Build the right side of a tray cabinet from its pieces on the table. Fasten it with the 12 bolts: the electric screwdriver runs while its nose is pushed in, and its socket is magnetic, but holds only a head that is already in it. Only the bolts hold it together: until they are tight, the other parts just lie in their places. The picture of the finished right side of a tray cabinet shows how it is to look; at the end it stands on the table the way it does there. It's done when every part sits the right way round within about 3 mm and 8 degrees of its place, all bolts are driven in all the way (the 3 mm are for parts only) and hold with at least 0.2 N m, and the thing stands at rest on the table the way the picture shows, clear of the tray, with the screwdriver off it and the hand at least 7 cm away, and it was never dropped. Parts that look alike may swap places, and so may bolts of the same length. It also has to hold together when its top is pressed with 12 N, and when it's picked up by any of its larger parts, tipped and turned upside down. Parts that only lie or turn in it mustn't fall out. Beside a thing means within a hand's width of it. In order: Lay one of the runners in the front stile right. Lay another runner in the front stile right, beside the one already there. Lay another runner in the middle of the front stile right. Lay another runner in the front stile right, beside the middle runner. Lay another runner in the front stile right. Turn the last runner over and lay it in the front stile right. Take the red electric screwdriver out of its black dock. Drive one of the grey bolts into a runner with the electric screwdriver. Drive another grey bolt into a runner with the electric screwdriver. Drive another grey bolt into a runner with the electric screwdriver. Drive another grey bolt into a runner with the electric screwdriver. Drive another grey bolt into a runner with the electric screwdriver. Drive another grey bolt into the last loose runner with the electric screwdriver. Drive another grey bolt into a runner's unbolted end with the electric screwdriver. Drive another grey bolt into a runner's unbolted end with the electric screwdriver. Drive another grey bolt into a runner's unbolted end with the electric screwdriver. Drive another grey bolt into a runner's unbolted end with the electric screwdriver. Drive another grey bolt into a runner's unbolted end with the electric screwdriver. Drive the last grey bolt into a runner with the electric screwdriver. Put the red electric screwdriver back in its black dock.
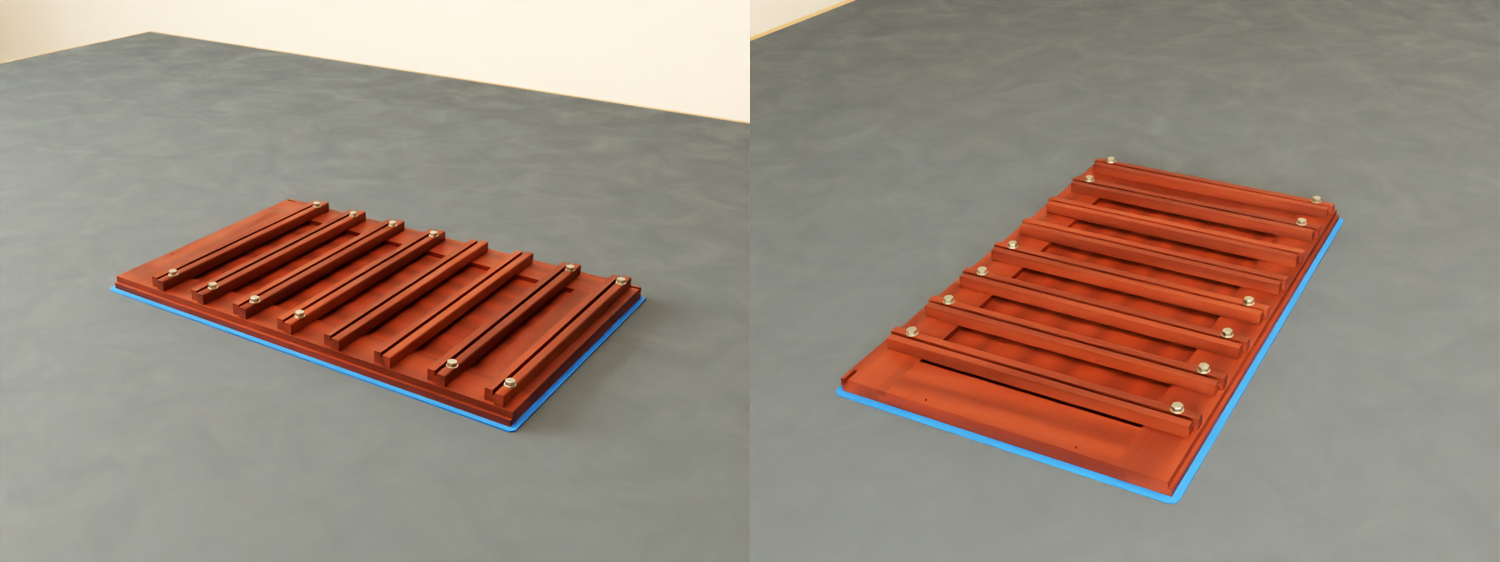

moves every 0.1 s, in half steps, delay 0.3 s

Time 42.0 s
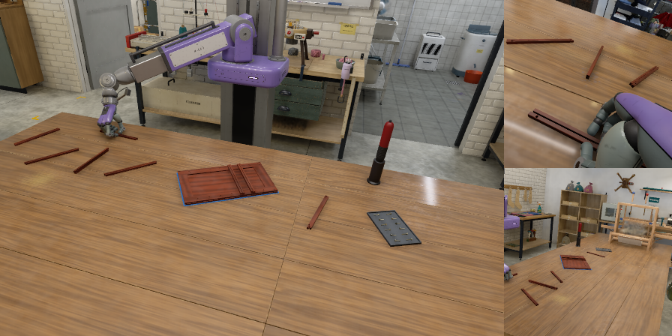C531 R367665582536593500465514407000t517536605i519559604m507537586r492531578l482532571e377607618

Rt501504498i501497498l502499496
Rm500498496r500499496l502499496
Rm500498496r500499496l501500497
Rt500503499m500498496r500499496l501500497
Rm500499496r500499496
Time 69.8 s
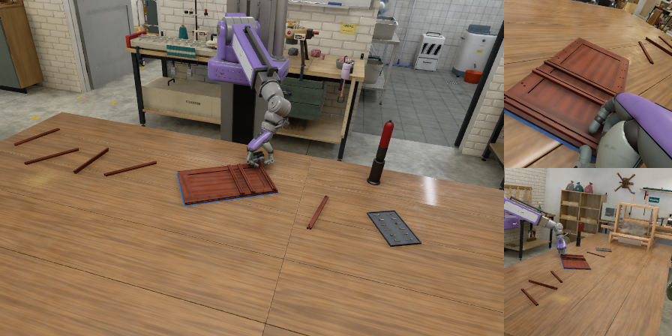C531 R517661525525594476406518472006t518530604i518566605m506536586r491532578l482532570e522601570

Rt500502500
Rt500502500i500496499
Rt500499500i499500500
Rt500501499i500498499m500499499r500499498l501500499
R497500500m500498496r500499496l501499497
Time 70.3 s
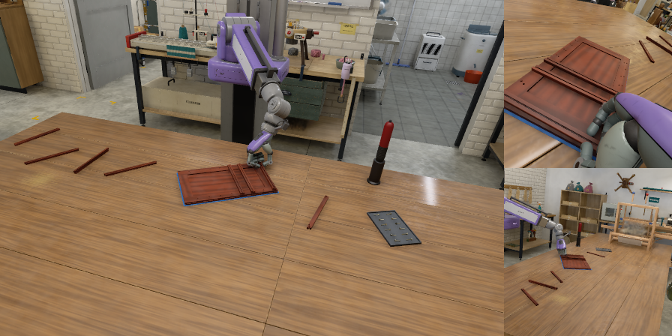C531 R517662525525594476406518472000t518535604i519558604m506536586r491532578l482532570e522602570

Rt500502499i500497499l501499496
Rt500502499m500498496r500499496
R497498500m500499496r500499496l501500497
Rr500499496
R497500500m500500497
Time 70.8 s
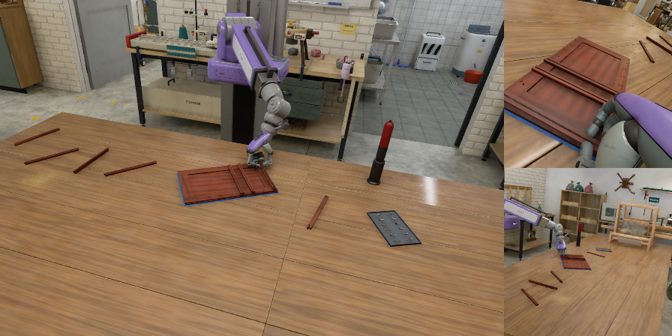C531 R517662525525594476406518472000t518535604i519557603m506535583r491531575l483531567e522602570

Rr500500497
R497500500
hold
hold
hold
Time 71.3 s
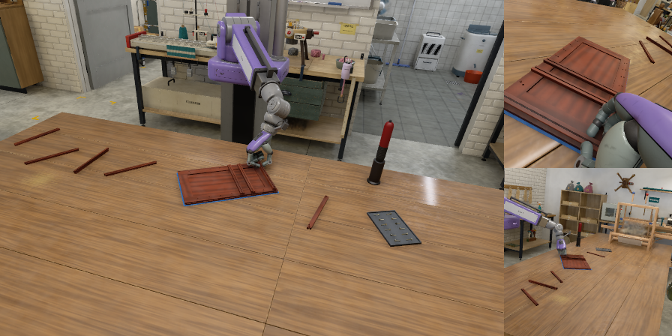C531 R517662525525594476406518472000t518535604i519557604m507534579r492530571l483531564e521602570

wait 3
Rt500501499i500499499r500500499
Rt500499500i500501500r500500501
Rr499500500
Rr500500499
Rt500498500i500501500r500500499
Rt500497501i499502501
Rt500494501i499507501m500500501r500500501l500500501
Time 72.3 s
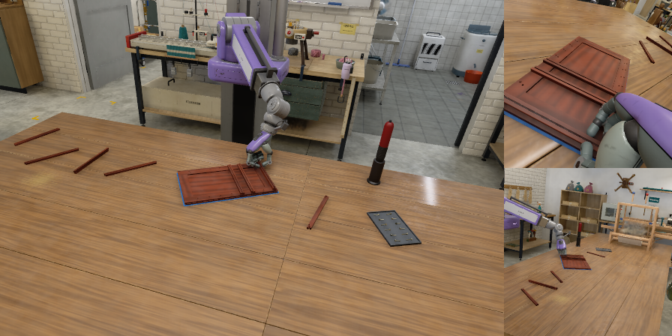C531 R516662524524594476406518472000t518535604i519558604m507534579r491530572l483531564e521602570

Rt500496500i499507501m500501503r500501503l500500502
Rt500498500
Rt500501499m500502506r500501504l500501505
Ri499503501r500500504l499501505
Rm500501504
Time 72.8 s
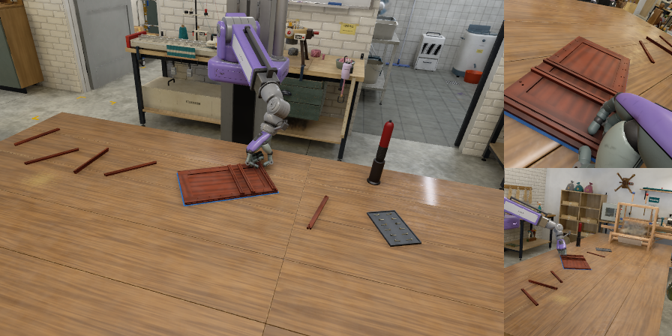C531 R516662524524594476406518472005t518529605i518564604m507534580r492531573l483531565e521602570

R499498501i499503502
R499496501
R499490501m500500501
R499484501
R503474492i500499500
R508466476i500499499
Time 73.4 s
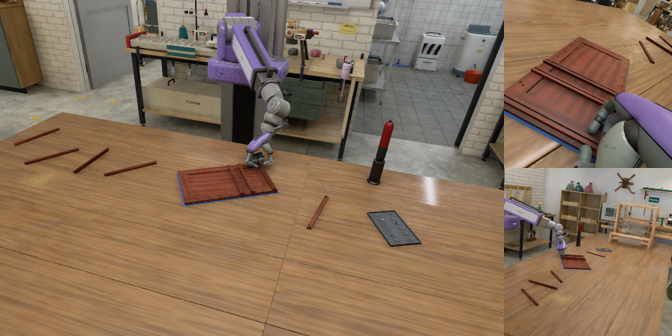C531 R516662525524594476405518472006t518530604i518566605m507536586r492531578l482532570e521601570

R511460459500498497500i500498499
R514460448501498496500i500499499
R515464449
R514470456500498497500
R508480473
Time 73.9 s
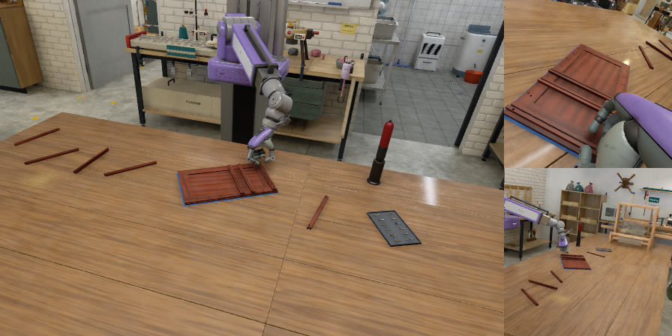C531 R518655520525594477406518472006t518530604i518566605m507536587r492531578l482532570e522597566

R502490490500500497500
R499496499
hold
hold
hold
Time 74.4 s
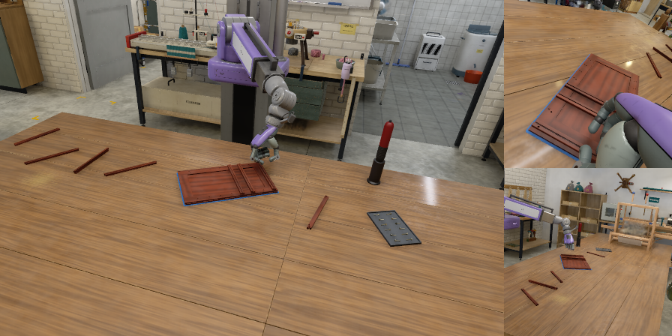C531 R521649511527594478406520471005t518530604i518565605m507536587r492531578l482532570e524592557

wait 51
R496498501
R484494498499504501500
R466488494499510501500
R441480485499518501500
R420476480499524501500
R404474478499528501500
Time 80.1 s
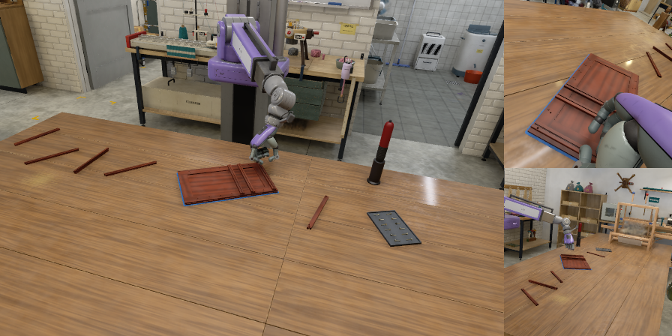C531 R519649511527594477406520473005t518530604i518565605m507536587r492531578l482532570e522591557

R401474481499530501500
R398474484499532501500
R398474487497532503500
R397474488499530504500
R395474492499530504500
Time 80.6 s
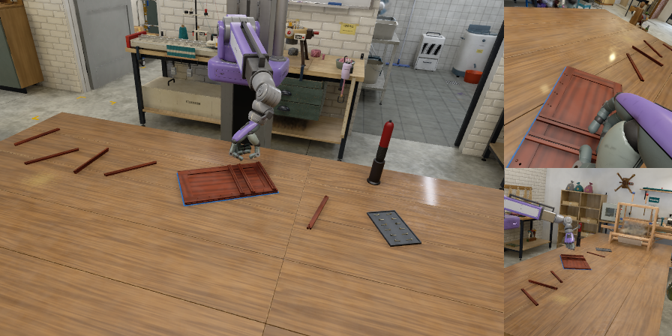C531 R498643506521593471402520494005t518530604i518565605m507536587r492531578l482532570e508586550

R395476498500530503500
R397478505499532501500
R399478508500532503500
R404480510499532504500
R402486514499530504500
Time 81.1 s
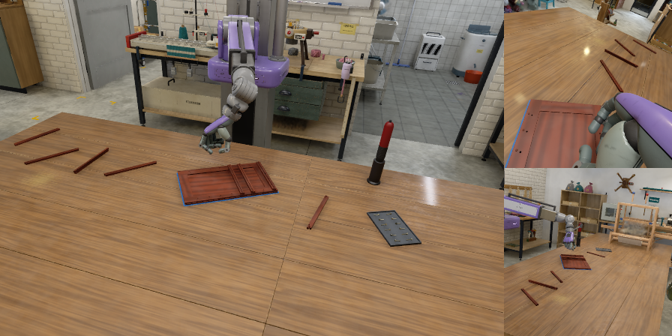C531 R472637504511593466404518519005t518530604i518565605m507536587r492531578l482532570e491582544

R401490518500530503500
R399490525500530503500
R398490526500532503500
R398492529500532503500
R399494531500530503500
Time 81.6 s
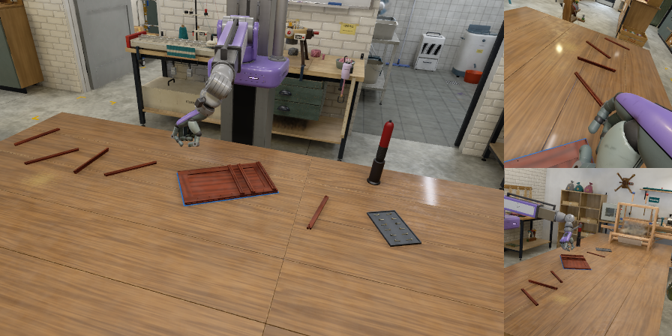C531 R447634507500593464412517544005t518530604i518565605m507536587r492531578l482532570e474580541

R399498534500530503500
R400500535501530504500
R403502538501532504500
R407500542501532504500
R416498545500530503500
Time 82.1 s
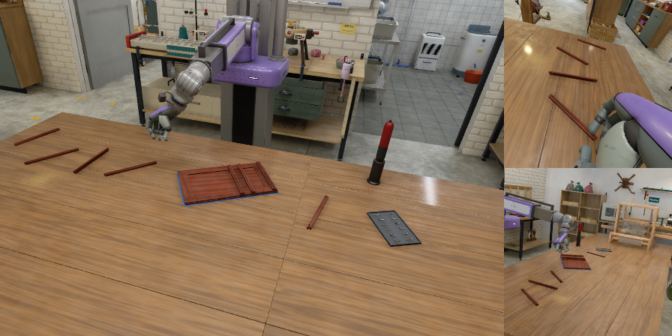C531 R422633515489593465426516565005t518530604i518565605m507536587r492531578l482532570e454580541

R427496543500526503500
R446496533500520503500
R461498523501514501500
R481498512
hold
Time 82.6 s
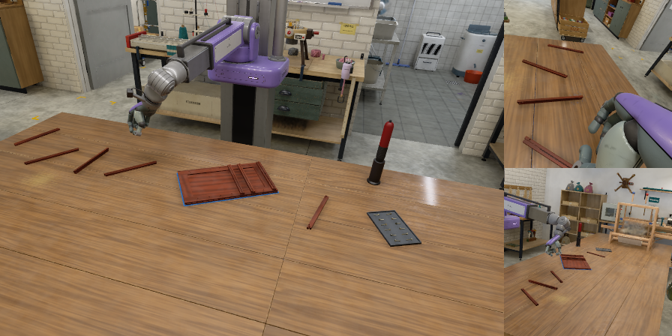C531 R400633525479593469444514582005t518530604i518565605m507536587r492531578l482532570e438580543

hold
hold
R499500501
hold
hold
hold
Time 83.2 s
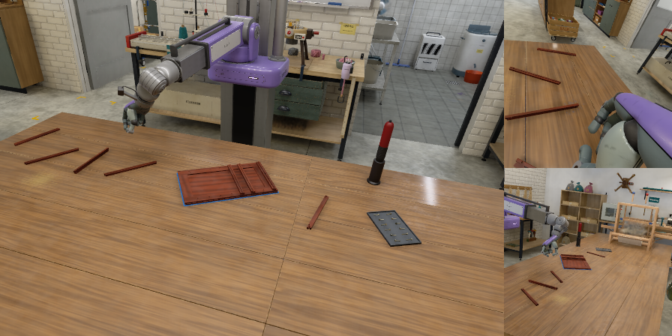C531 R397633527477593471447514584005t518530604i518565605m507536587r492531578l482532570e436580543

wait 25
R496498501500498500500
R486498500500494500500
R467500501500486500500
R450504501499478501500
R439510500499472501500
R436514497500470500500
R435518499500468500500
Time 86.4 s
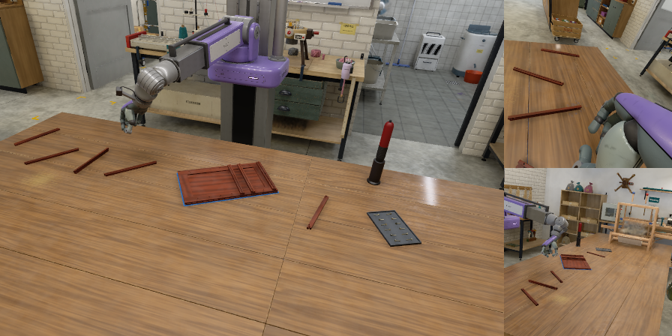C531 R394633527479593470444513581005t518530604i518565605m507536587r492531578l482532570e433581544

R435522499499468501500
R436528500499468501500
R441532502499468501500
R445538503500468500500
R448544506500468500500
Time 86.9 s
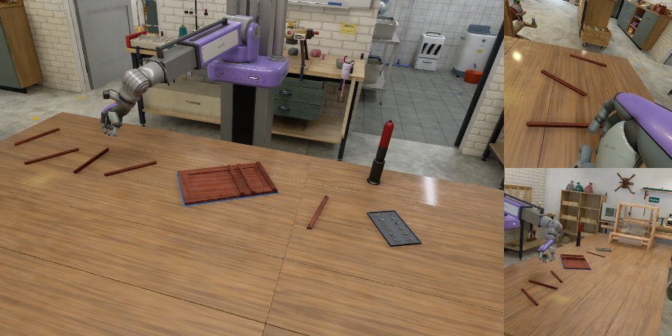C531 R377638526488593465423513562005t518530604i518565605m507536587r492531578l482532570e418585550

R450546506497468500500
R456544509497470500500
R466536508499474501500
R477528505500482500500
R486516503500490500500
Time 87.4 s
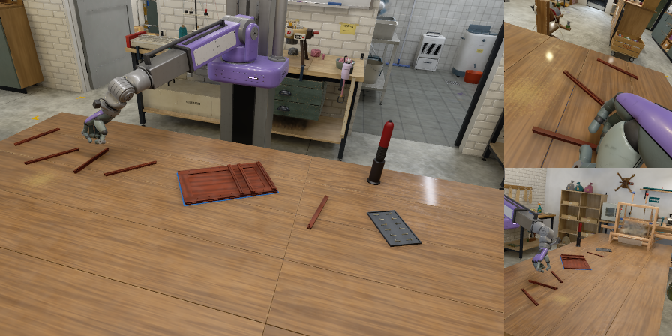C531 R364648526499593463409514539005t518530604i518565605m507536587r492531578l482532570e406594557

hold
hold
hold
hold
hold
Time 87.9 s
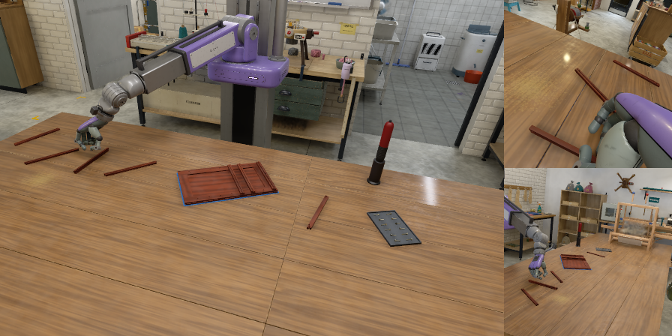C531 R360653527503593463405514529005t518530604i518565605m507536587r492531578l482532570e402598560

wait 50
R501500501t500498500i500502500
R504506501506500503500t499494501i499505501
R507512499513498507500t499492502i499508500
R513516496520498509500t499494501i499506500
R516518496522498509500
R516520496521498507500t500499499
R514520497518498507500
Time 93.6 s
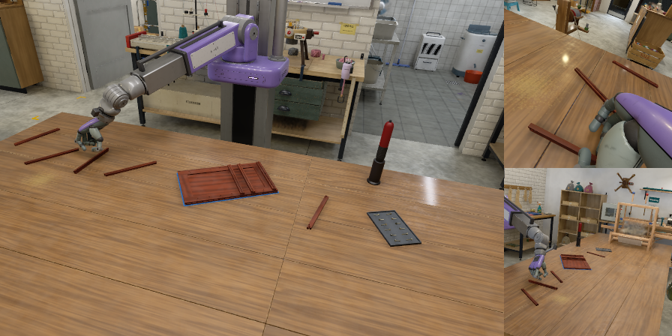C531 R361655527500595468405510528014t517524605i517571605m507536587r492531578l482532570e404600556

R508520500511500506500
R506520500506500503500
R503522500
R500518500
R500510500
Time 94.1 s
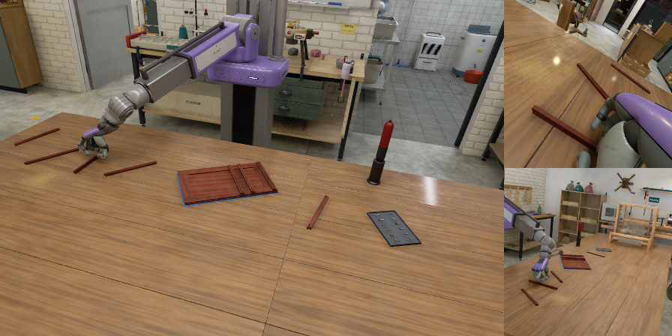C531 R364660527494598483404500528017t517523604i517573605m507536587r492531578l482532570e408605551

R501502501
R506498500
R509496497
R511496497
R511498500
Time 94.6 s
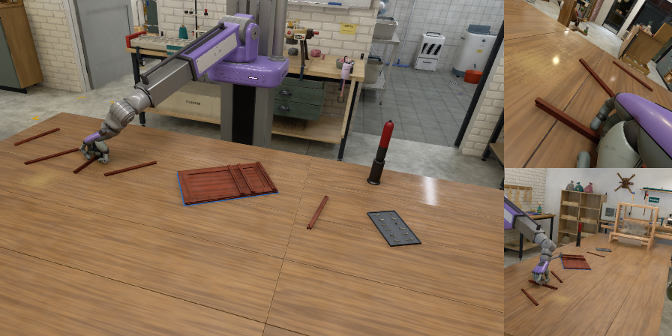C531 R364664526495598483404500528017t517523604i517573605m507536587r492531578l482532570e408608550

R507496502
R504492501t500501500i500498500
R503484500t501505500i501495500
R500478500496500499500
R490468501486500494500i500495500
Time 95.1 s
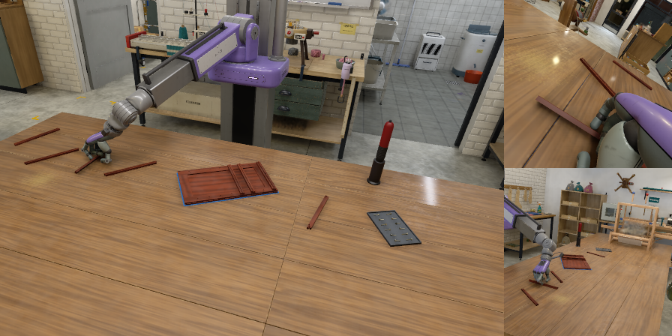C531 R366663526495598483404500528017t517523604i517573605m507536587r492531578l482532570e410607550

R482464504476502490500t500502500i500496500
R477464508472502488500t500502500
R480470505473502490500t500502500
R486482505483500494500t500500499i501498499m500500499r500500499
R494492503t500500499i501497499m500499497r500500497l501500498
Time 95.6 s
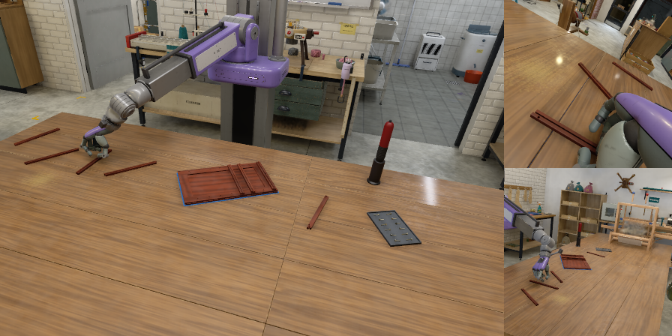C531 R365658526498597475404505528009t518528604i518567605m507536587r492531578l482532570e408602553

Rt500501499m500498496r500499496l501499496
Rt500501500i500501500m500501501r500500501l500500501
Ri499502501
Rl500501502
Rl500501501
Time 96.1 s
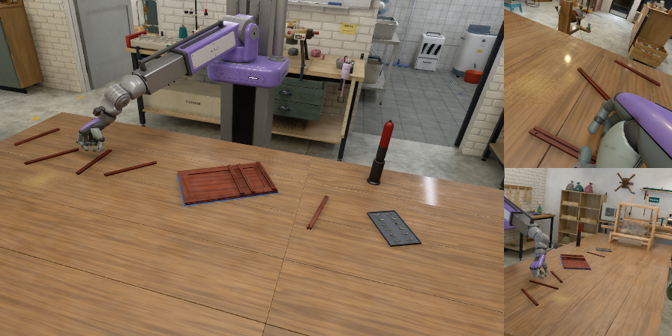C531 R362654526502593464405513528005t518529603i519563604m507535584r492531576l482532568e404598559

R501498501
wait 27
R501502501
R501510501499502499500
R503522500
R506534500
R507538499
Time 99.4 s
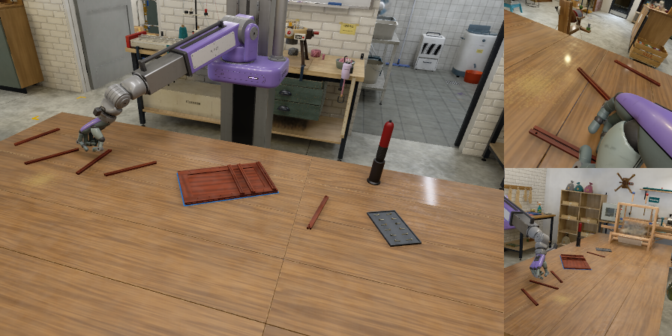C531 R362654526502593464405513528006t518530604i518565605m507537587r492531578l482533570e404599559

R504534499
R503528500
R501518501
R503510503
R500506503
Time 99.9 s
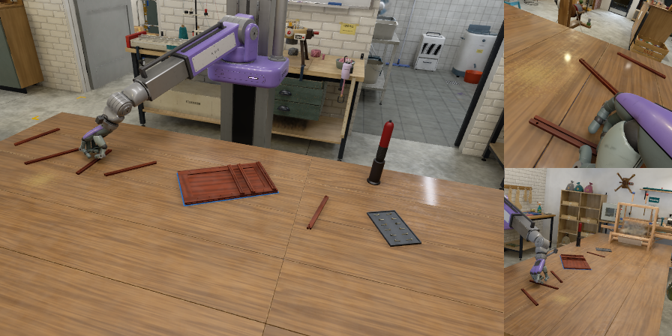C531 R363662525503593463405514528006t518530604i518565605m507537587r492531578l482533570e405606558

hold
R501504501
hold
Ri500502501
hold
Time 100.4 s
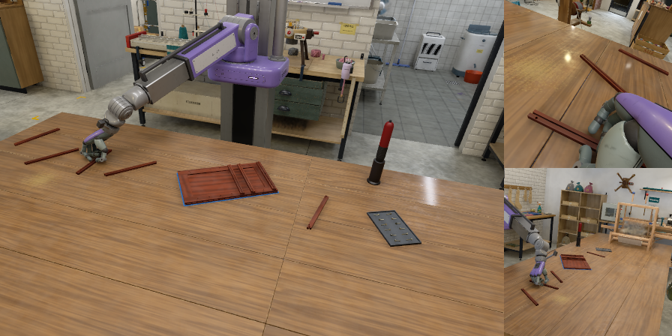C531 R364664526502593463405514528006t518530604i518564604m507537587r492531578l482533570e405608558

hold
Ri499502502
hold
Rt500501500i499500501
R501502501
Rt500503499i500498499m500499498r500500497l501499498
R501500501t500503499i500497499m500498496r500499496l501499496
Rm500498496r500499496
Rt500502500i500498500m500498496r500499496l501499496
R499500501t500502500i500498500m500498496r500499496l501499496
Rt500502500m500498496r500499496
Rt500499501i500501501m500501503r500501503l499501506
R501500501r499502506l499502507
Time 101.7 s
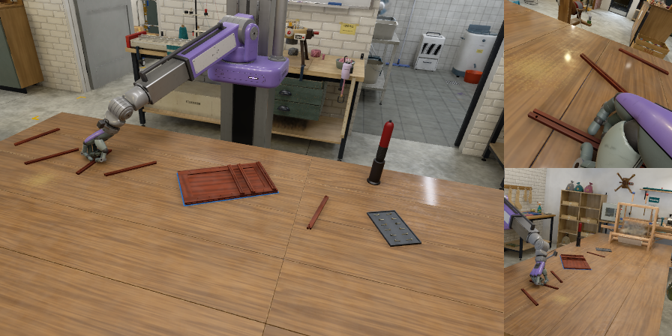C531 R364665526502593463405514528000t518534603i519561603m507535582r492530574l483531566e405608558

Ri500500501m499503507
Ri500496500
hold
Ri501496500
Rt500502499i500500499
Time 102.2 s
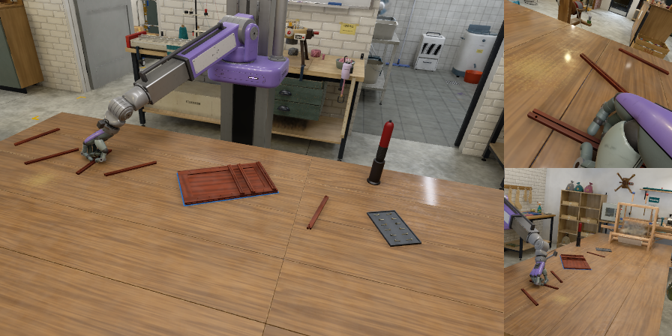C531 R364665526502593463405514528000t518534604i519560603m507535584r491531577l482532570e405608558

Rt500504498i500499499m500499497r500499496l501499498
Rm501498496l501499496
R500500500t500503499i500497499m501498496r501499496l502499496
Rm500498496r500499496l502499496
Rm500498496r500499496l501500496
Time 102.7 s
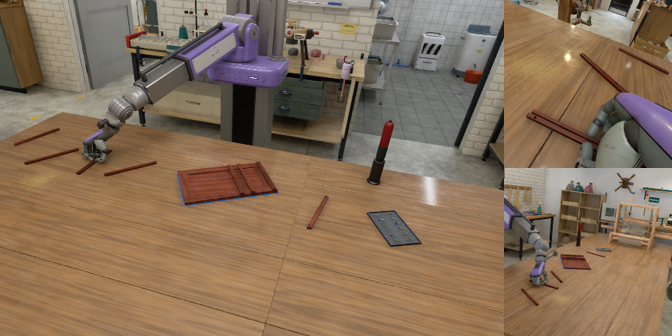C531 R364665526503593463405514528000t518535603i519558603m506536586r491531577l482532569e405608558

R499502501m500498496r500499496l501500497
Rm500499496r500499496l500500498
Rr500499496
Rm500500498
Rm500500498r500500497l501500500
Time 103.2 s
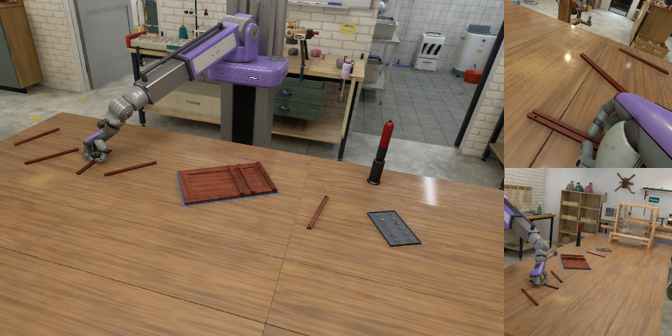C531 R364665526502593463405514528000t518536604i519558603m507533578r492529571l483531562e405608558

R499500501
R500498503
R499492501
R499484501
R499474501
R500468503
R501470501
R501476501
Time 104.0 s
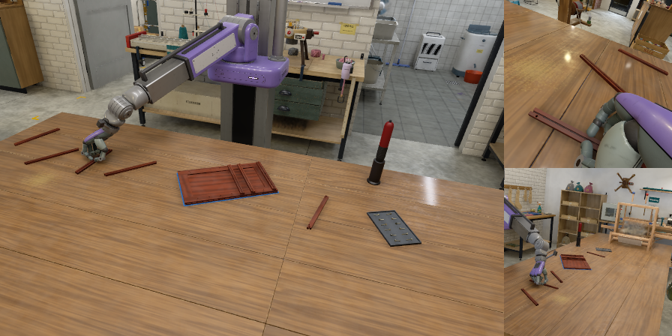C531 R363663526503593463405514528000t518536604i519558604m507533576r492529569l483531561e405606559

hold
R500494500
hold
hold
hold
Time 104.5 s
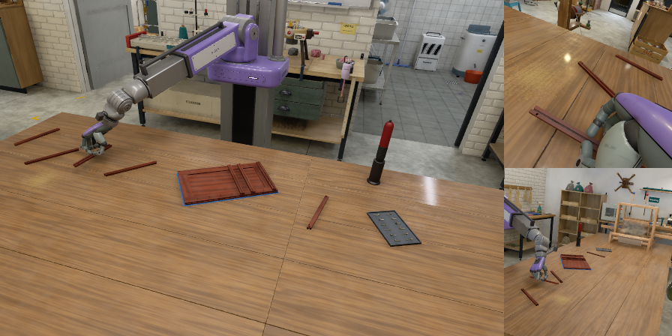C531 R364658526503593463405514528000t518536604i519558604m507533576r492529569l483531561e405602559

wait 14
Rt499502498
hold
hold
hold
hold
hold
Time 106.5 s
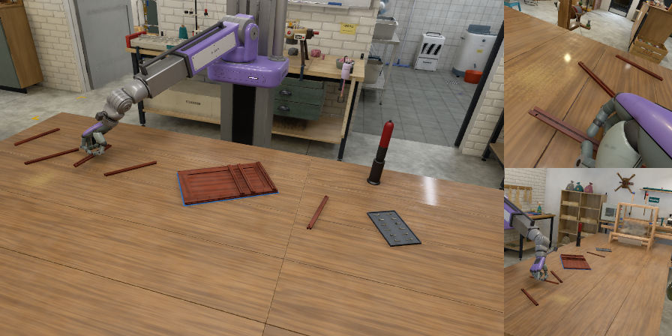C531 R364658526503593463405514528000t518536604i519558604m507533576r492529569l483531561e405602559

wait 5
R509496497
R520494489500498500500
R543490478500494500500
R563488467500492497500
R581486460500490497500
R588484456500488497500
R593482455500488497500
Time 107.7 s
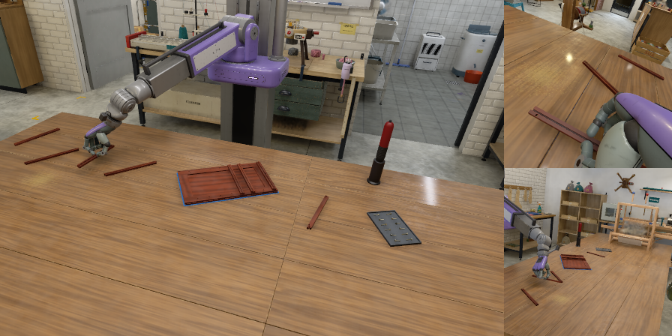C531 R371657522504593463404514526000t518536604i519558604m507533576r492529569l483531561e411601556

R594480456500488497500
R597480459500488497500
R604478461500486497500
R605480465500486497500
R605484468500488497500
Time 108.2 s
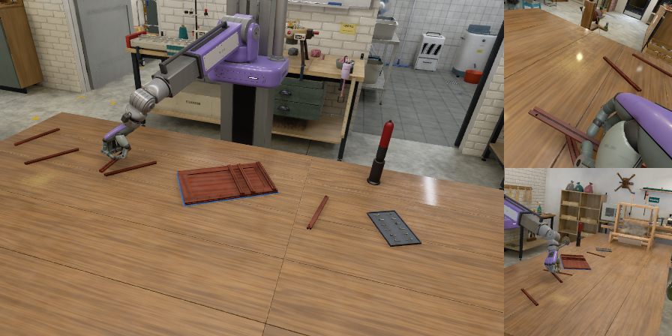C531 R394652511509593464403516516000t518536604i519558604m507533576r492529569l483531561e429596549

R602490474500488497500
R604494478500488497500
R605494482500486497500
R605490485500486497500
R603488489500486497500
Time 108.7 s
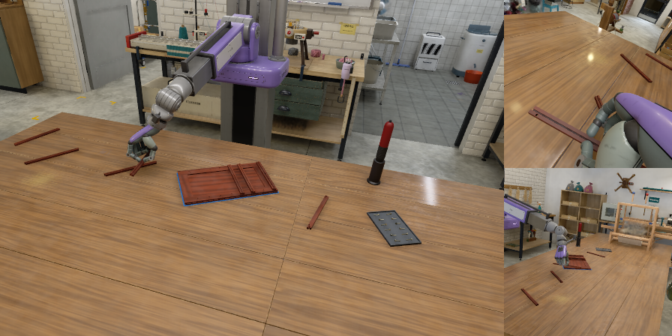C531 R420649503514593466402517506000t518536604i519558604m507533576r492529569l483531561e449593545

R603490492501488496500
R599494496501488496500
R596500496501488496500
R593502499500486497500
R595502497500486497500
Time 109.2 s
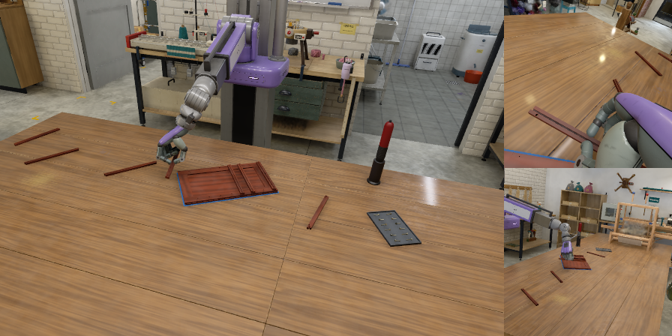C531 R444648500518593468402518497000t518536604i519558604m507533576r492529569l483531561e465592545

R600500503500486497500
R603500509501486496500
R606502515501486496500
R607506519503486497500
R606508520501486499500
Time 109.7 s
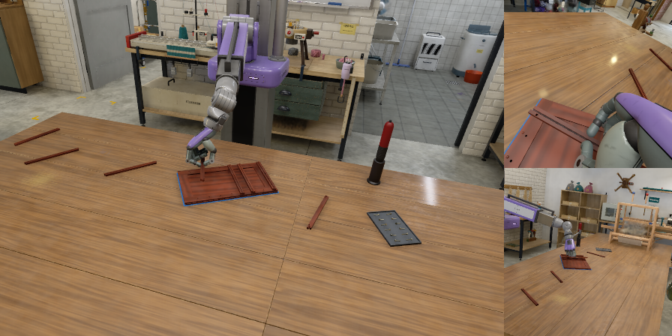C531 R469648499523593471403520486000t518536604i519558604m507533576r492529569l483531561e483592546

R603506523500486497500
R600504526501486496500
R593506530501488496500
R577514525501490499500
R556522521501492499500
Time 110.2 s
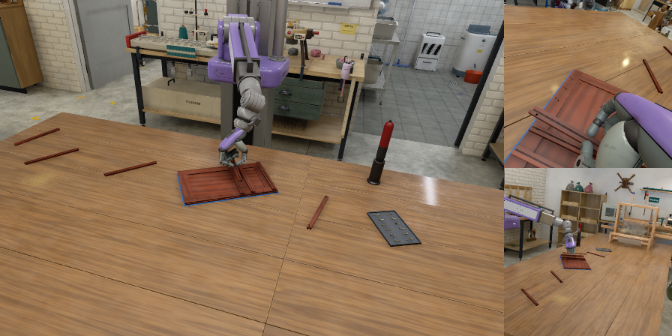C531 R496650504528593475406521475000t518536604i519558604m507533576r492529569l483531561e502592550

R534524512
R515520505500498497500
R506512500
hold
hold
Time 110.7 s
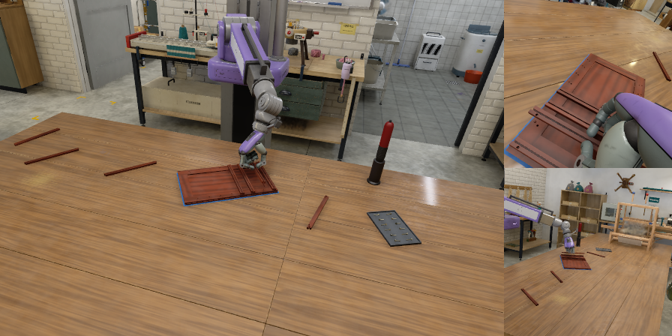C531 R511655508530593478408522469000t518536604i519558604m507533576r492529569l483531561e515596555

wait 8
R499502501
R499506501
R499512501
R499516501
R500516503
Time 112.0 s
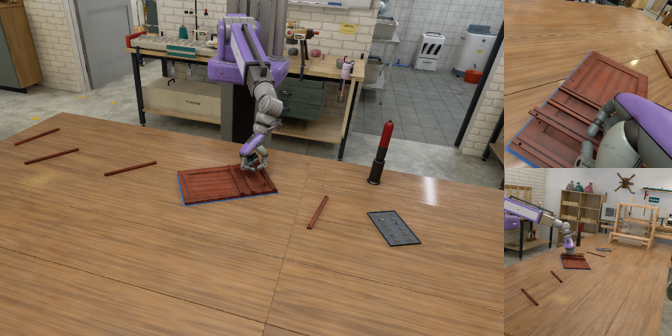C531 R512657508531593478408523469000t518536604i519558604m507533576r492529569l483531561e515598555

R500514503
R500510503
R500510503
hold
R500502500
